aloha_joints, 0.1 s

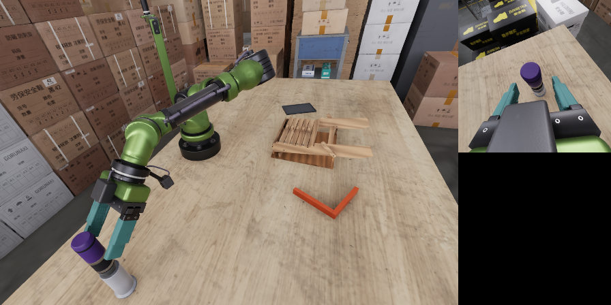R joints 55 65 -91 115 81 44 -47, -296 -418 160, -62 -40 -68, -53 85 -2, 70. Camera -134 -724 504, 27 76 -60, 91 -40 -10
[0.968, 1.128, -1.586, 2.010, 1.422, 0.768, -0.816, 0.75]

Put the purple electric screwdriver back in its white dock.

[0.888, 1.101, -1.679, 2.038, 1.301, 0.813, -0.759, 0.75]
